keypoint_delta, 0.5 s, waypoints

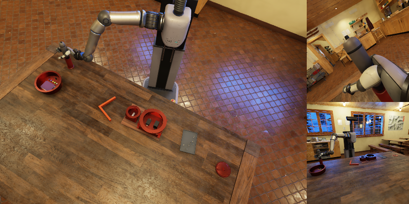R -543 1019 964, -92 13 -37, -37 2 93, 70, tips 13 -2 104, 17 80 106, 3 80 105, -11 81 102. Base. Camera 1168, 9 85 52, 100 -10 0

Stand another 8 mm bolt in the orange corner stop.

R536497516503504495499503504t500500500i500500500m500500500r500500500 B500500500
